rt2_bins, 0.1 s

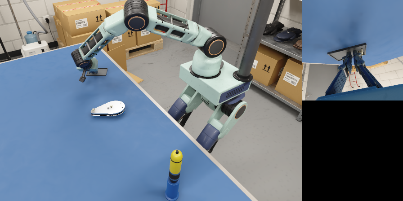R 425 -469 25, -37 -61 -70, 85 -52 0, 7. Camera 769 655 752, -42 -64 -64, -84 54 1

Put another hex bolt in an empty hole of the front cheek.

0 128 128 128 128 128 128 221
